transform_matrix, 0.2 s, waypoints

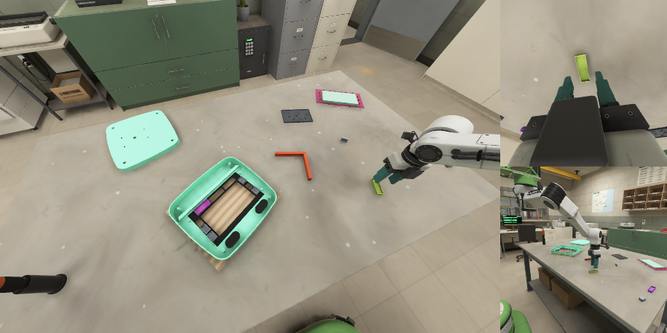R 630 -386 820, 1 0 -100, 40 91 0, 44. Base. Head -20 56. Camera 509 171 1350, 52 -19 -83, -34 -94 0
matrix: -0.915 0.404 0.005 0.630 0.404 0.915 0.002 -0.386 -0.004 0.004 -1.000 0.820; gripper: 0.044
base: 0.000 0.000 0.000
head: -0.347 0.979

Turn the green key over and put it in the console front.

matrix: -0.915 0.404 0.005 0.628 0.404 0.915 0.002 -0.375 -0.004 0.004 -1.000 0.795; gripper: 0.010
head: -0.335 0.980
